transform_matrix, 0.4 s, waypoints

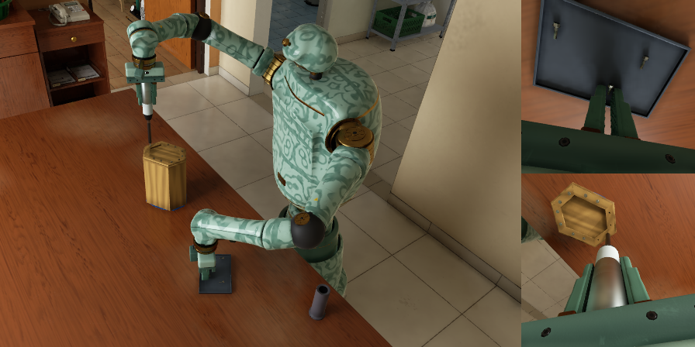R 558 -211 373, 0 0 -100, 99 -17 0, 31. L 514 226 15, 0 0 -100, 25 97 0, 8. Base. Camera 835 1080 1133, -38 -69 -62, -90 42 9
right matrix: 0.171 0.985 0.000 0.558 0.985 -0.171 0.003 -0.211 0.003 -0.001 -1.000 0.373; gripper: 0.031
left matrix: -0.967 0.255 -0.004 0.514 0.255 0.967 0.001 0.226 0.004 0.000 -1.000 0.015; gripper: 0.008
base: 0.000 0.000 0.000

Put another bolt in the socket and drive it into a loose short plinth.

right matrix: 0.172 0.985 -0.001 0.556 0.985 -0.172 0.003 -0.211 0.002 -0.001 -1.000 0.370; gripper: 0.000
left matrix: -0.967 0.255 -0.004 0.515 0.255 0.967 0.001 0.226 0.004 0.000 -1.000 0.013; gripper: 0.010
